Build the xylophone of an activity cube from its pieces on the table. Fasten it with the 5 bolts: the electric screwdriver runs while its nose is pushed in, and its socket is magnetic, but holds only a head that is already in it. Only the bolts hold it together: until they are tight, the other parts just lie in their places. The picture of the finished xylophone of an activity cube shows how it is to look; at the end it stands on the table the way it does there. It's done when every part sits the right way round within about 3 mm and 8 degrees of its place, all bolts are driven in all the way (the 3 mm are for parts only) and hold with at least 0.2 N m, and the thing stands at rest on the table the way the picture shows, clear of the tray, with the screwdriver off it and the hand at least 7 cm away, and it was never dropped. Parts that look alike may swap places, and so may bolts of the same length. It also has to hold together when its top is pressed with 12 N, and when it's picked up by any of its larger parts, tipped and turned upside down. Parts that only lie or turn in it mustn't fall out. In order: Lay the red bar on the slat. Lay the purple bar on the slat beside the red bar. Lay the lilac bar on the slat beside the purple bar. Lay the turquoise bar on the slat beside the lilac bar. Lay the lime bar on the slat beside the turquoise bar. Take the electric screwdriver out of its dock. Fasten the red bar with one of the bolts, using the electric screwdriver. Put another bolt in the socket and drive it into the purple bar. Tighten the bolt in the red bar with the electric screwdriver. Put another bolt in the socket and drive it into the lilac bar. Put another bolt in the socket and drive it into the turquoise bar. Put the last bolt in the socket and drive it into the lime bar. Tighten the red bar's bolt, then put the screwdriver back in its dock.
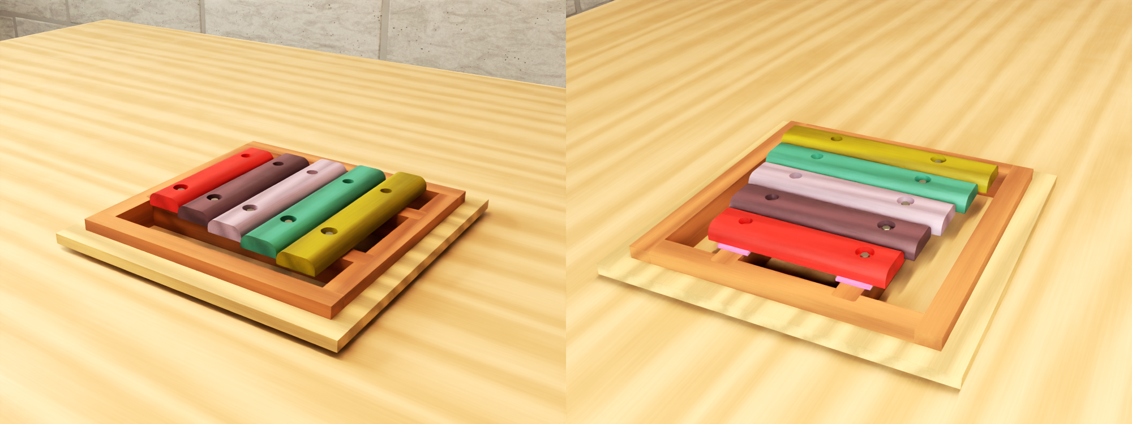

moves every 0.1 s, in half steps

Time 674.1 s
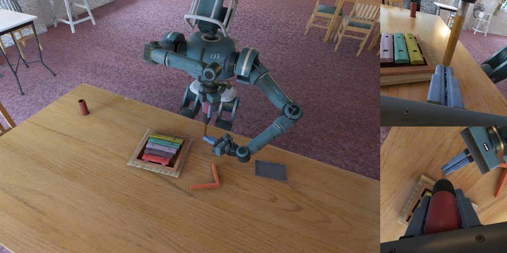C542 R526677469499600500549501413035e465626512 L525716470425518564565499576001e625678473

R501498502502496499500
R501498502502510499500
R498498501502512499500e499492503
R500498500502512499500
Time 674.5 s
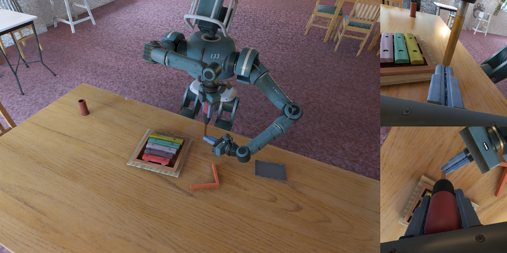C542 R526677469500600500544501410035e465625512 L525716470425518564565499576001e625678473

R501498502502512499500
hold
R501498502502496499500
R499498503502492499500
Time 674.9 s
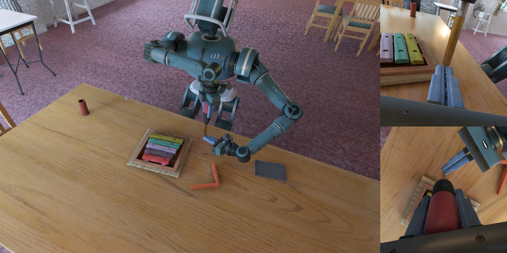C542 R526677469499600500542501409035e466625512 L525716470425518564565499576001e625678473

hold
hold
R500498500502500499500
hold
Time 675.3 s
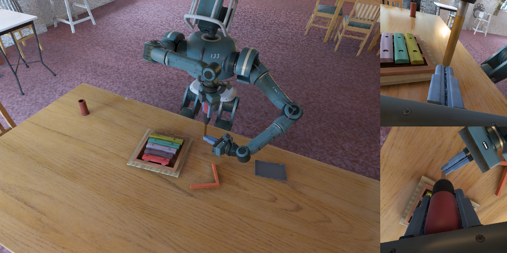C542 R526677469500600500543500410035e465625512 L525716470425518564565499576001e625678473

hold
R501498502
hold
hold
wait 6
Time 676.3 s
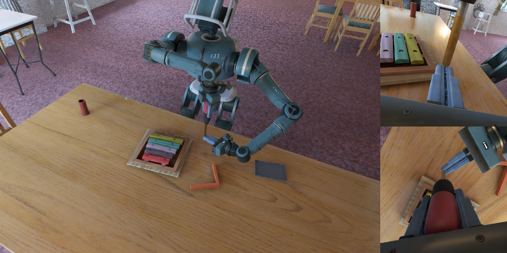C542 R526677469500600500543500410035e465625512 L525716470425518564565499576001e625678473

hold
hold
hold
hold
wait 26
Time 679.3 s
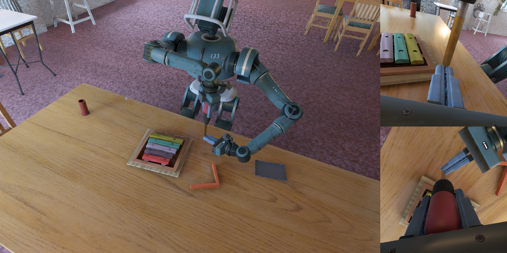C542 R526677469500600500543500410035e465625512 L525716470425518564565499576001e625678473

hold
hold
hold
hold
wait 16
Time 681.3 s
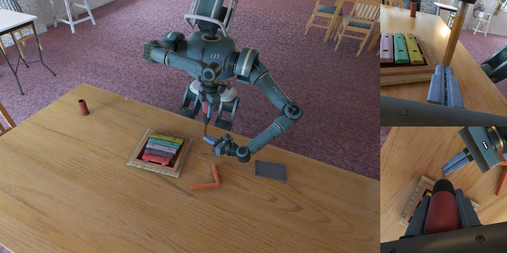C542 R526677469500600500543500410035e465625512 L525716470425518564565499576001e625678473

hold
hold
hold
hold
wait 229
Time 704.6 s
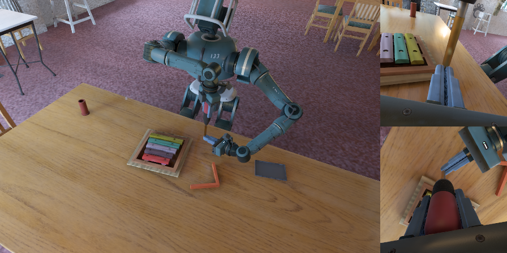C542 R526677469500600500543500410035e465625512 L525716470425518564565499576002e625678473

hold
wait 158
L500502500500500500514
L500502500500500500507
hold
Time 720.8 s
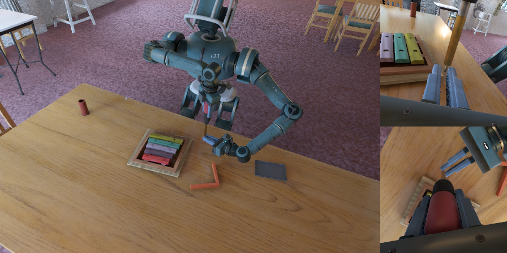C542 R526678469500600501543501410035e465625512 L525716470425518564565499576009e625678473

hold
R500494500
R500484500
R498476501
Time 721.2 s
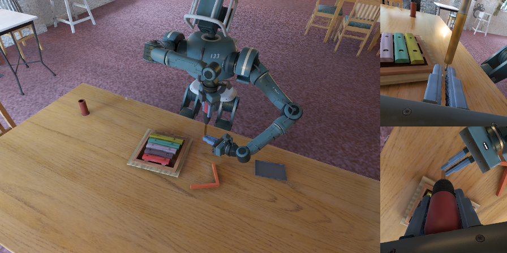C542 R526676469500600501543501410035e465624512 L525716470425518564565499576007e625678473

R498474501
R492478502500502500500 L496500500
R482486504500506500500 L486502498499496498500e496512502
R466494508500512500500 L473506496496490493500
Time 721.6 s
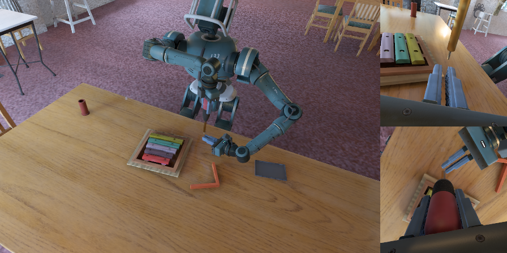C542 R524672470500600501541501409035e464623514 L524716470425518563564499577007e624679473

R448504512500522500500 L460514496493480486500e502514508
R431510514500534500500 L445518492489470479500
R421518517500540500500 L433524487487460473500e497500499
R417522517500542500500 L428522480487456473500
